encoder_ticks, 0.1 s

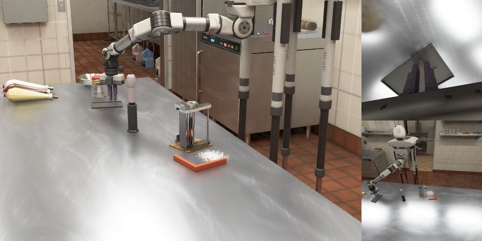R joints -1 97 123 73 71 61 -120, 762 -306 29, 0 -1 -100, -81 58 0, 11. Torso joints 668. Base. Camera 1280 1997 648, -34 -89 -30, -93 36 -1
2039,3155,3445,2881,2860,2745,685,11,668,0,0,2048

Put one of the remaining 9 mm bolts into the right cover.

2044,3146,3449,2875,2864,2739,684,10,668,0,0,2048
